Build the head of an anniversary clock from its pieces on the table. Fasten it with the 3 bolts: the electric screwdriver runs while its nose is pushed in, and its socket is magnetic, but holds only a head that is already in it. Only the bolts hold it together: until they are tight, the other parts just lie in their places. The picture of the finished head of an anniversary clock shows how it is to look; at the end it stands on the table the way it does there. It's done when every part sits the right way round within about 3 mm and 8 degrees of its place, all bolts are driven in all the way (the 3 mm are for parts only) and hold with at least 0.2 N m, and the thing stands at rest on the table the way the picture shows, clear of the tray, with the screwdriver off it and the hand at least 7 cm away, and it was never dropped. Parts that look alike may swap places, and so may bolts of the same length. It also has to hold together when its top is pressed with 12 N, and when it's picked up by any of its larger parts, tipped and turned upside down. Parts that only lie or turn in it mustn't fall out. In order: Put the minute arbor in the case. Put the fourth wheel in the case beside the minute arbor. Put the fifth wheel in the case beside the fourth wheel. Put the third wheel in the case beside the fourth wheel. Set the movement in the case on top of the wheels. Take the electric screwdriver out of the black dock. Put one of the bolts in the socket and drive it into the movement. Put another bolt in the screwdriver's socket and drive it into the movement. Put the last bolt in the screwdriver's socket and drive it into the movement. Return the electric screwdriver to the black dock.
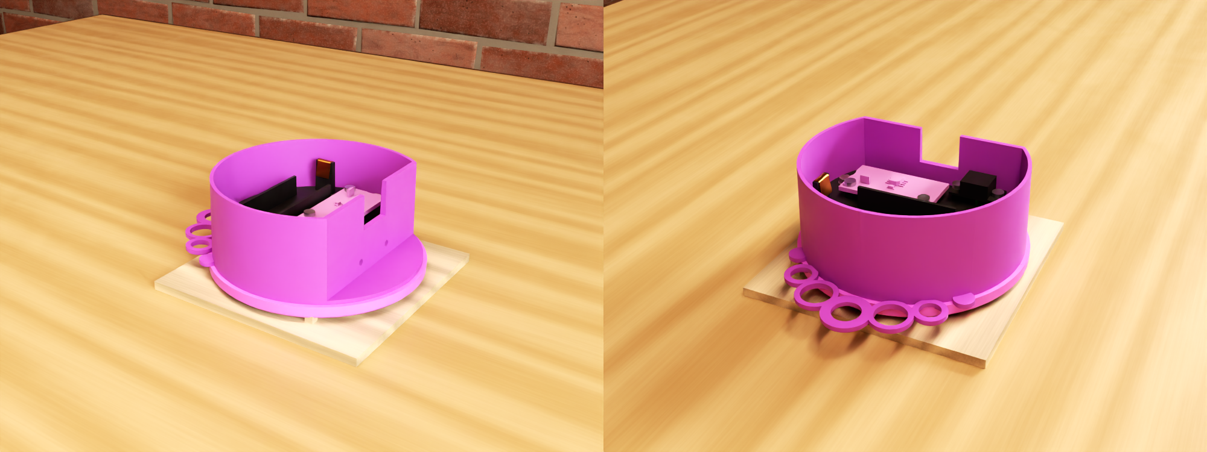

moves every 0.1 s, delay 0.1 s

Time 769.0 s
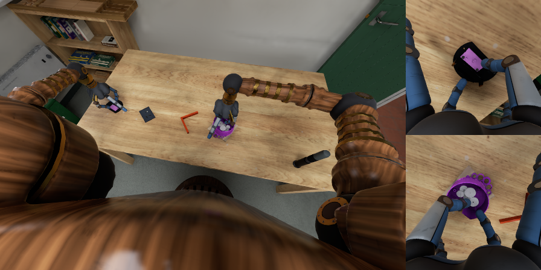C565 R530672355500600500420500559024t500478679i646500657m500522679r354500657e627592317 L335695406503600506448506415057t500538679i646500658m500461679r354500658e347587304

L500503498
L501501498t500501500
L501501499
Lm501500500
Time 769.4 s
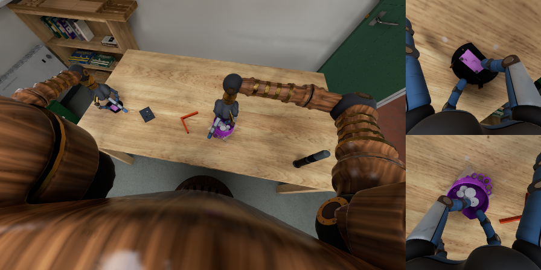C565 R530672355499600500420500559024t500478679i646500657m500522679r354500657e627592317 L335696406502600506448506415058t500538679i646500658m500461679r354500658e347588305

hold
hold
Lm500501500
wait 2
Lt500500501
Lt500497499m500505498
Lt500495498i496500504m500508497r504500504
Lt500495498i493500506r506500505
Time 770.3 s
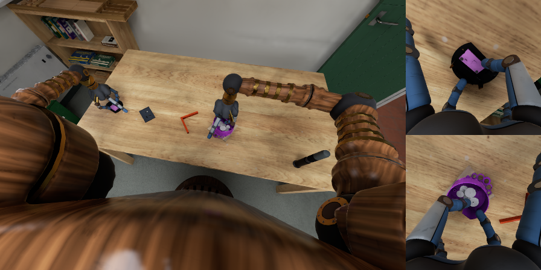C564 R530672355499600500420500559024t500478679i646500657m500522679r354500657e627592317 L335696407502600506448506415056t500538678i645500658m500462678r355500658e347588305

Lm500507498r507500506
Li497500502
Lt500496499i496500503m500506499r505500504
Lt500496499i495500504m500507498r505500504
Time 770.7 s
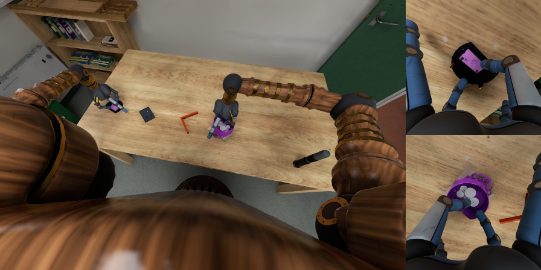C564 R530672355499600500420500559024t500478679i646500657m500522679r354500657e627592317 L335696407502600506448507415050t500535677i638500664m500465677r362500664e347588305

L501501498t500496498i493500505m500508497r505500503
Lt500497499m500509497r504500502
Lt500496498i496500503m500510496r504500502
Lt500495498i495500503m500511496r507500504
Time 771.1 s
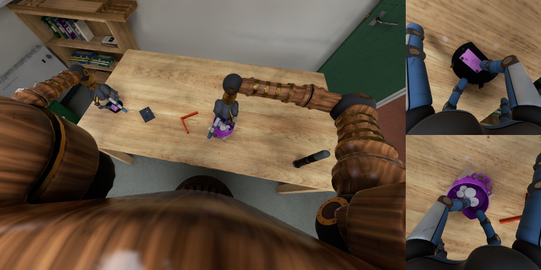C564 R530672355499600500420500559024t500478679i646500657m500522679r354500657e627592317 L335696407502600506448507415048t500534677i632500669m500466677r368500668e347588305

Lt500494498m500512495r507500504
Lt500493497i496500502m500513494r507500504
Lt500492497i495500503m500514494r506500503
L501499498i494500503m500516493r505500503
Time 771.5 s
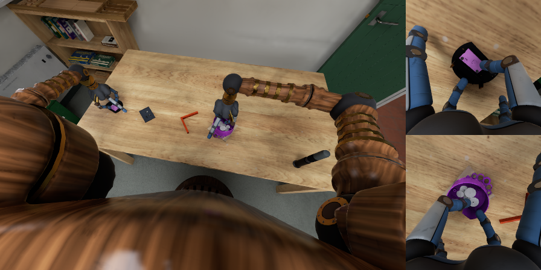C564 R530672355499600500420500559024t500478679i646500657m500522679r354500657e627592317 L335696407502600506448507415048t500534677i627500672m500466677r376500672e347588305

L500497498t500491496i494500503m500517493r505500503
L500492499i495500503r505500503e501495504
L501486499i495500502
L501480499r503500501
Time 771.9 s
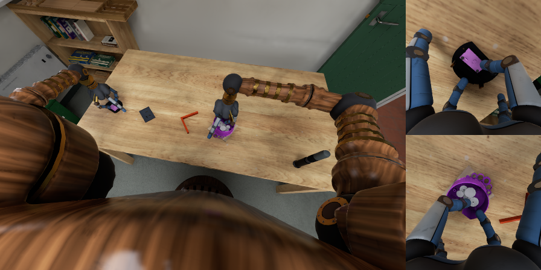C565 R530672355500600500420500559024t500478679i646500657m500522679r354500657e627592317 L335694406502600506448506415048t500535677i619500676m500467677r382500676e346586304

L501478499i497500501
L501479499
L501484499i499500501
L501491499
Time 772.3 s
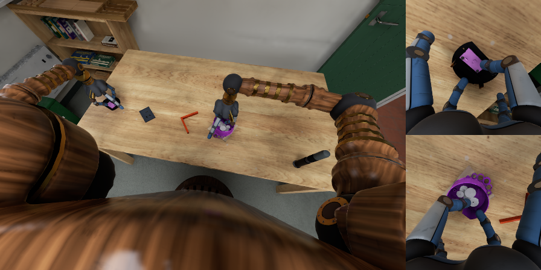C565 R530672355499600500420500559024t500478679i646500657m500522679r354500657e627592317 L335686406502600506448506415048t500535677i616500677m500467677r384500677e344582303

L501496499
hold
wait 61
R502499498 L501498499
R506497497 L502496499
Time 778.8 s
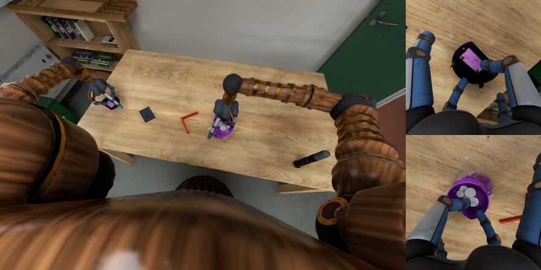C565 R531672355500600500420500559024t500478679i646500657m500522679r354500657e627592317 L335685406502600506448506415048t500535677i616500677m500467677r384500677e344582303

R512494497 L505492498500502500500e500494503
R521491496 L509486496500506500500
R530488494 L514480495500509501500
R538484491e527486479 L520476494500512501500
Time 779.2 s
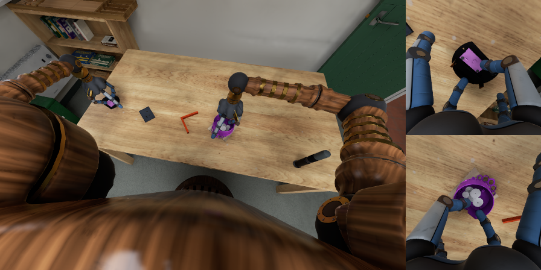C565 R539668354499600500420500559024t500478679i646500657m500522679r354500657e635590311 L339680405502600506441506419048t500535677i616500677m500467677r384500677e343578301

R544481491 L526474492500514501500
R547480491 L529472491500517500500
R547480490 L531473491500518500500
R547479491e529481469 L533474492500518501500e497484498
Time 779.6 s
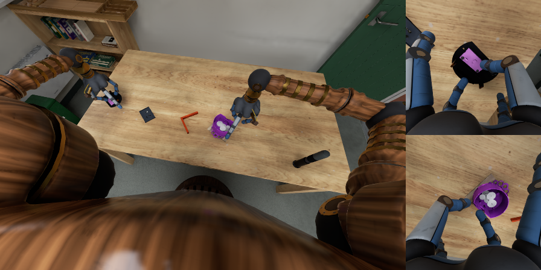C564 R558660350499600500420499559024t500478679i646500657m500522679r354500657e649584298 L350670402502600506423506436048t500535677i616500677m500467677r384500677e340571297

R547480490 L535479491500518501500
R547480490 L537484490500519500500e500489502
R547479490 L539489490500519500500
R547479490 L540493489500518500500
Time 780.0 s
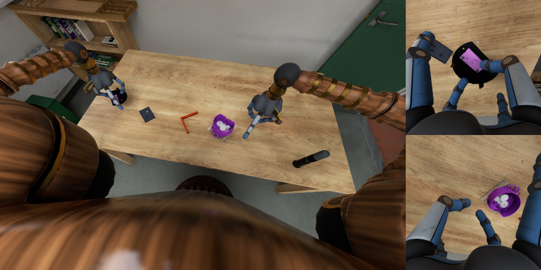C564 R578652346499600500419499559024t500478679i646500657m500522679r354500657e661576281 L366663399502600506408504460048t500535677i616500677m500467677r384500677e339566296

R548480490 L541497489500518500500e503497508
R548479490 L541498489500519501500
R548479490 L542499489500519501500
R548480490e512483466 L542499489500518500500
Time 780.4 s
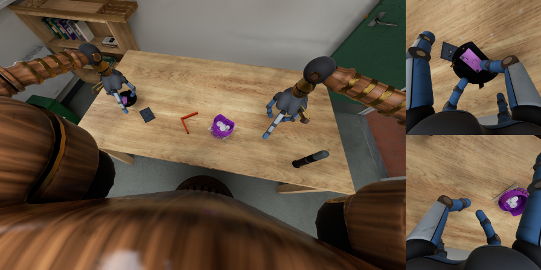C564 R599643342499600500419499559024t500478679i646500657m500522679r354500657e668570264 L384663394502600506401503487048t500535677i616500677m500467677r384500677e339565299

R547479491 L542499489500518500500e506498515
R545479491 L541499489500518501500
R542481491 L540498490500518501500
R536485493e503489479 L541499489500518500500
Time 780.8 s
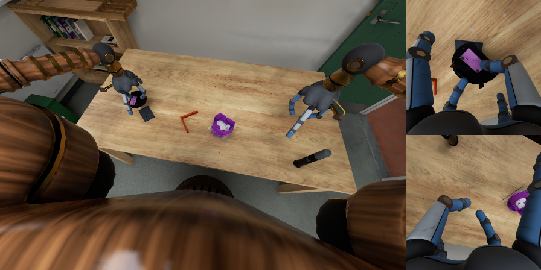C564 R618631339499600500419499559024t500478679i646500657m500522679r354500657e672562249 L401660390502600505401501515048t500535677i616500677m500467677r384500677e341561304

R527489494 L541499489500519500500
R517493496 L540499489500519501500
R509497497 L540501488500518501500
R504497499 L540499490500518500500
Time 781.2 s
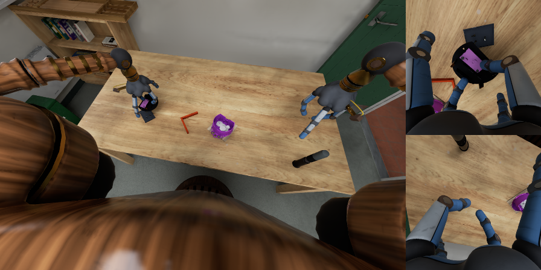C564 R627631337499600500419499559024t500478679i646500657m500522679r354500657e672562243 L419663386502600505409500542048t500535677i616500677m500467677r384500677e345563312

L541499490500518500500e515499524
L541499489500518500500
L541499489500518501500
L541499489501519501500
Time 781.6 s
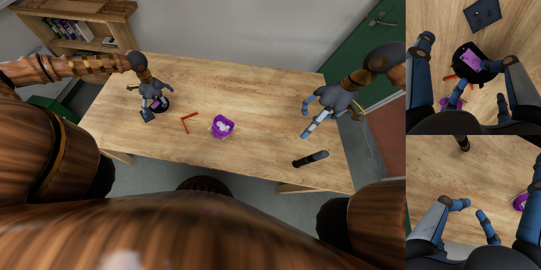C564 R627631337499600500420499559024t500478679i646500657m500522679r354500657e672562243 L437663381502600504424499565048t500535677i616500677m500467677r384500677e352564322

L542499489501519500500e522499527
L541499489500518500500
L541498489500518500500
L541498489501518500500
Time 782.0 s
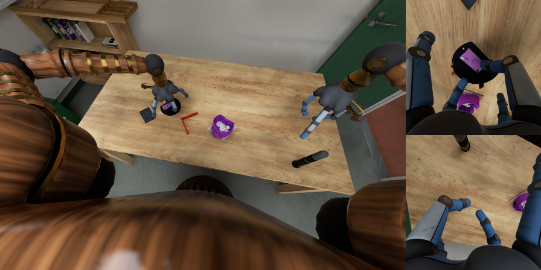C564 R627632337499600500420499559024t500478679i646500657m500522679r354500657e672562243 L455663377503600504446498584048t500535677i616500677m500467677r384500677e362564333

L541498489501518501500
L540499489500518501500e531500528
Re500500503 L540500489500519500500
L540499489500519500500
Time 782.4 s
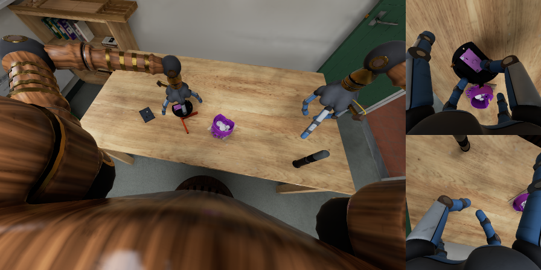C564 R627629337499600500420499559024t500478679i646500657m500522679r354500657e672560243 L473661372502600504472497596031t500528674i616500677m500477673r384500677e374562345

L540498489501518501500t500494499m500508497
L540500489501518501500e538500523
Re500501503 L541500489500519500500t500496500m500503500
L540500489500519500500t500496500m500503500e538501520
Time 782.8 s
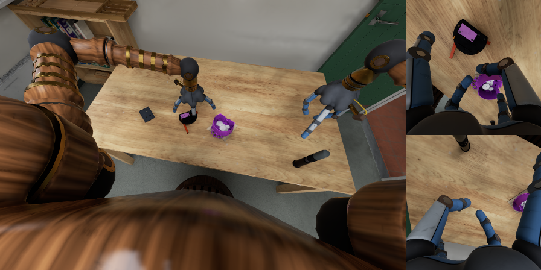C564 R627630337499600500420499559024t500478679i646500657m500522679r354500657e672560243 L491662368502600504500496600018t500522673i616500677m500484670r384500677e390563355

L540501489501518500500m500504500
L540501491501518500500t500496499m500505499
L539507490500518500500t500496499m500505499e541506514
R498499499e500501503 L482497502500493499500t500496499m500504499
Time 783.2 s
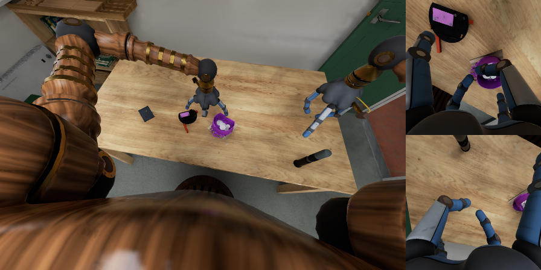C565 R627629337499600500420499559024t500478679i646500657m500522679r354500657e672559243 L509662364502600504527496596008t500517672i616500677m500490670r384500677e407563362

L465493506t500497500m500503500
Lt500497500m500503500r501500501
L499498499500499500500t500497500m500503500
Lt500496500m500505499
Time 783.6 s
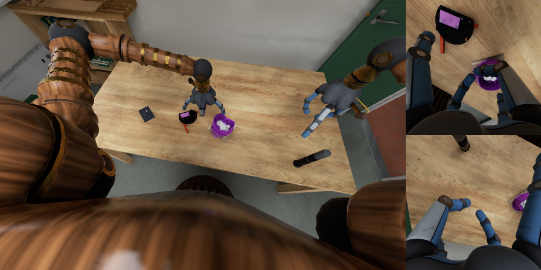C564 R627628337499600500420499559024t500478679i646500657m500522679r354500657e673559243 L501660366503600504515495599001t500513672i616500677m500493670r384500677e399562359

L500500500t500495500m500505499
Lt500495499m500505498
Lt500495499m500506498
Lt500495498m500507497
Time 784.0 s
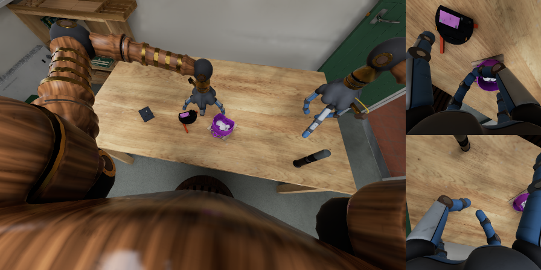C564 R627628337499600500420499559024t500478679i646500657m500522679r354500657e672559243 L501660366502600504514495599000t500510674i616500677m500495671r385500677e398562359

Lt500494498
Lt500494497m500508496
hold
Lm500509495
